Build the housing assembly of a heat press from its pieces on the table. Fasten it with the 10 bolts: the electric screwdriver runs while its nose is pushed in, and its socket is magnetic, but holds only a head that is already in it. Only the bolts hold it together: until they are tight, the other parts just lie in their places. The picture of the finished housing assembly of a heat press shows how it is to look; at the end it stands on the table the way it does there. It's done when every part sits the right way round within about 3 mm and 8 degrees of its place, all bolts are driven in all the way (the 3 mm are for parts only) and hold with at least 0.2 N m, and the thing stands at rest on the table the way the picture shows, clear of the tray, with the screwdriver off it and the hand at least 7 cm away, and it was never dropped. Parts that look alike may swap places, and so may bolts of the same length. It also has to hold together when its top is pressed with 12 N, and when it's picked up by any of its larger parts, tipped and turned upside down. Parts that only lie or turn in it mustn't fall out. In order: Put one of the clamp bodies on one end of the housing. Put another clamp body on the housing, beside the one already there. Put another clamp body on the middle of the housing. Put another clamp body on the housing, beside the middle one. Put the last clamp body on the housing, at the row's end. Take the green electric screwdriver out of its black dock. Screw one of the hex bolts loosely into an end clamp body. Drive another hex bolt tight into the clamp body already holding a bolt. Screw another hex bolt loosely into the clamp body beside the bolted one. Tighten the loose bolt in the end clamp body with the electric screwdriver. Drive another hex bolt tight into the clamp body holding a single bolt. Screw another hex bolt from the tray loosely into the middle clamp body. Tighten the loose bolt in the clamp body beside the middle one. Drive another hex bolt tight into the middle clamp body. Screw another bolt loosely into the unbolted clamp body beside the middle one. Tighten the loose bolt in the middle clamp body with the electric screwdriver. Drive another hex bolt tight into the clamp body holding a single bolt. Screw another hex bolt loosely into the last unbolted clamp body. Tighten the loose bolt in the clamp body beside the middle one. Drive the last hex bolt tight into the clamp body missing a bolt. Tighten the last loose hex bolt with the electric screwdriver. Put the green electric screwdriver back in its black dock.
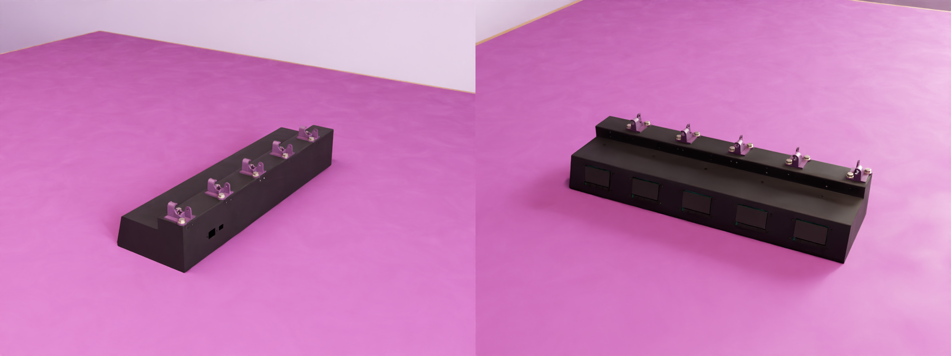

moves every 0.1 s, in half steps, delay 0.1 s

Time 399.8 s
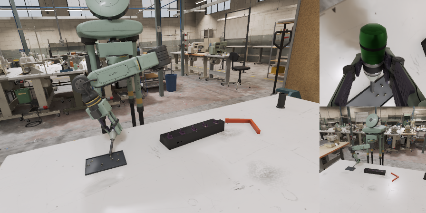C520 R443589430538592509592463486036e498515465

R503500496
hold
R502498498
R501498496
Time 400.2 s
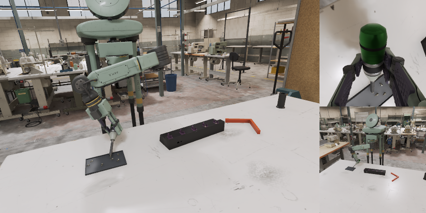C520 R444590429538592509592463486036e498515465

R499498496
R499498494
R498498488
R498498484
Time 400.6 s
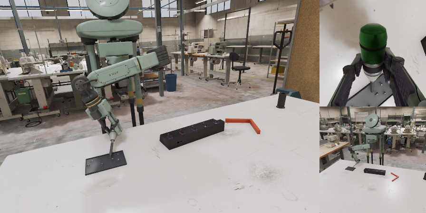C520 R444589428538592509592463486036e498515465

R497498478
R499498474
R500498472
R500498472
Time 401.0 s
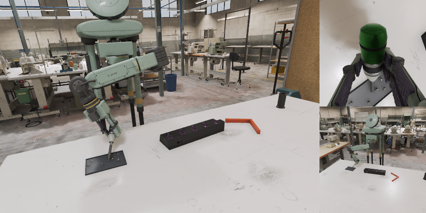C520 R443589423538592510592463486036e496516463

R500498472
R500498472
R498498472
R497498476
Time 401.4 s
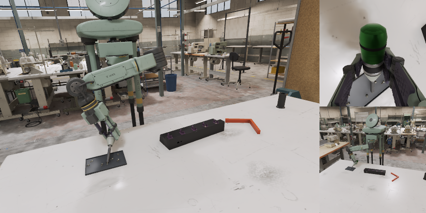C520 R444589417538592510592463486036e494516461

R497498480
R500498486
R501500490
R499500494
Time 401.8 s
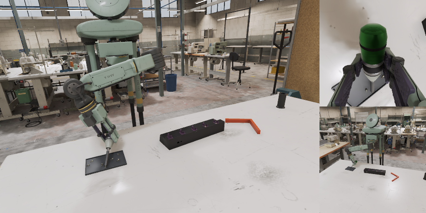C520 R443589412538592510592463486036e492517459

R498498496
R499498496
R499498496
hold
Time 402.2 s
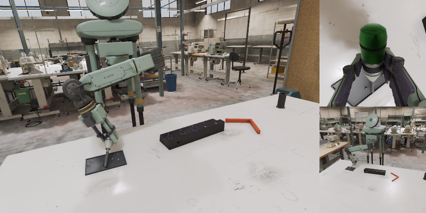C520 R443589411538592510592463486036e492517458

hold
hold
R500498500
R501496504
R500494512500500498500
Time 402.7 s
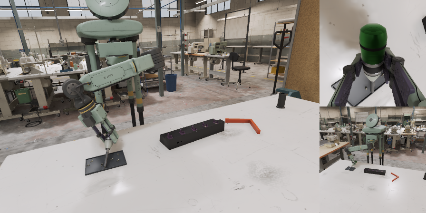C520 R443589411538592510592463486036e491517458

R498494516
R498496516500502498500
R500498512
hold
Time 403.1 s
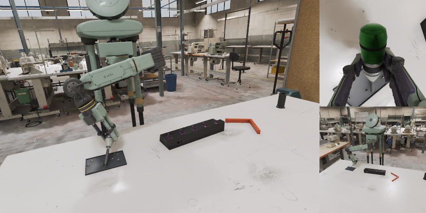C520 R443589415540591509591462485036e492516459

R500498502
hold
hold
hold
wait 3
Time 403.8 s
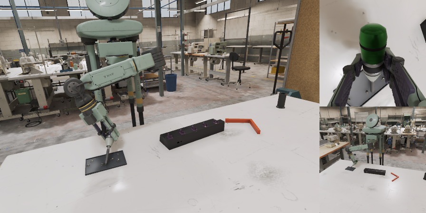C520 R443589415540591509591462485036e492516459

hold
hold
hold
hold
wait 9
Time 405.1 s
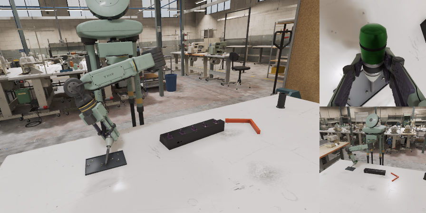C520 R443589415540591509591462485036e492516459

hold
hold
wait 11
R502494500
R514482502496500501500
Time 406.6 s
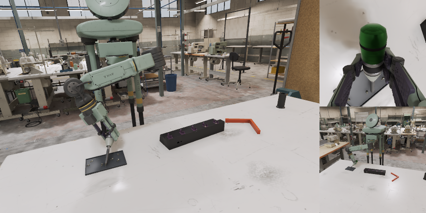C520 R443589415540591509591462485036e492516459

R527472507491498505500
R535470510478492515500
R543470509463488523500
R550472510457486528500
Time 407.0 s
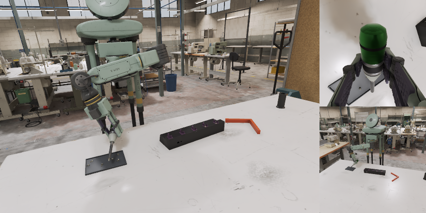C520 R448584416534594502594466491036e500513468

R556472511456484532500
R560472511458480534500
R564470512458478536500
R570470513460476537500
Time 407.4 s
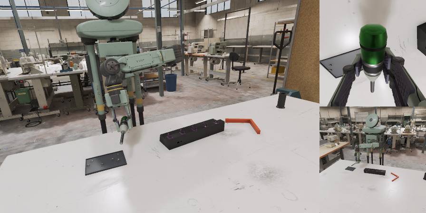C520 R460578418514595473599489511036e518517496

R574472515463472541500
R581472516465468545500
R583470516470468546500
R589468517472466550500
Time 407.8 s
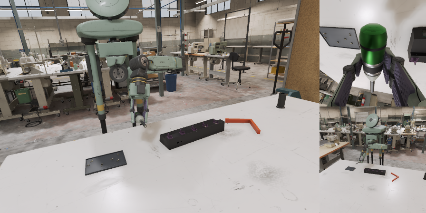C520 R476572421495585447592525530036e526534530

R591466517477464555500
R591466519481462559500
R591468521486462562500
R591470521490462566500
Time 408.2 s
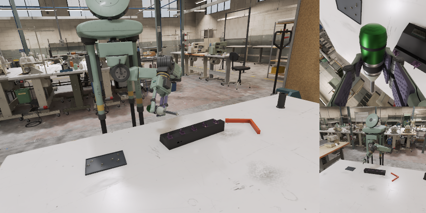C520 R496565425480568429563565544036e521555553

R587474521494462567500
R585474519499464571500
R581474518503466572500
R577476516507466574500
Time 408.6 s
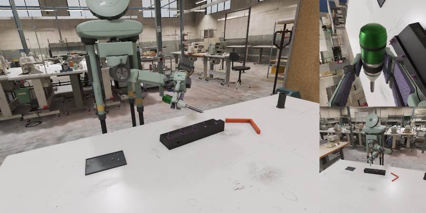C520 R516559430470550419507586551036e516566559

R577478516512466575500
R570480515514468577500
R562482514516470577500
R558486513518472576500
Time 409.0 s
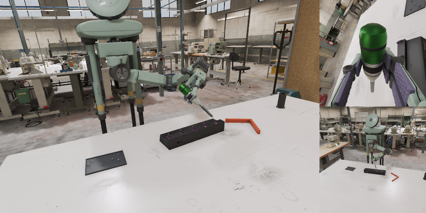C520 R533554433465538415448568552036e516567560

R554490511518474578500
R548492510520474580500
R541494509521478572500
R535496508514486547500
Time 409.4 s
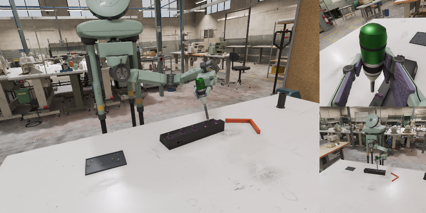C520 R545552436462529412411516543036e517564559

R529500506506494517500
R517502504
R504500501500498500500
hold
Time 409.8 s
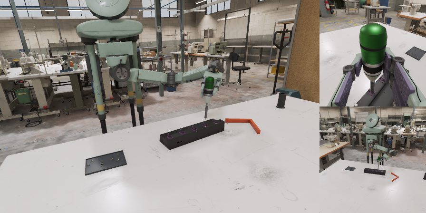C520 R551552437462527412408493538036e518562558

R500498502
hold
hold
hold
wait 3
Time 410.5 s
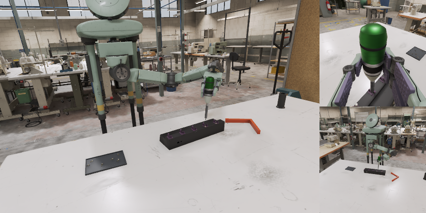C520 R551552438462527411407493537036e518562558

hold
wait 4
R500502500
R498506500
R498510500
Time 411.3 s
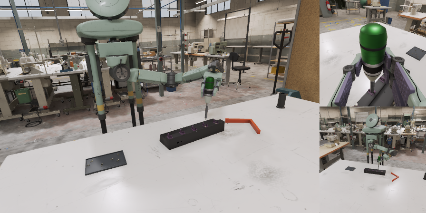C520 R551552438462527411407493537036e518562558

R498510500
R498508500
R498508500
R498510500
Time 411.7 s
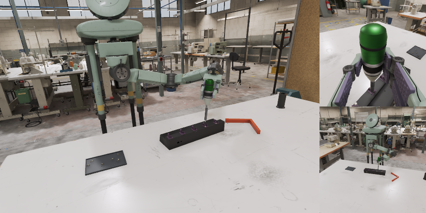C520 R551555437462526411407493537036e517563558

R498510500
R500508500
R500506500
R500504500
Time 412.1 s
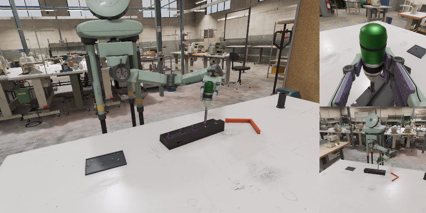C520 R550557437462526411407493537036e517565558

R500502500
R500502500
R500502500
R500502500
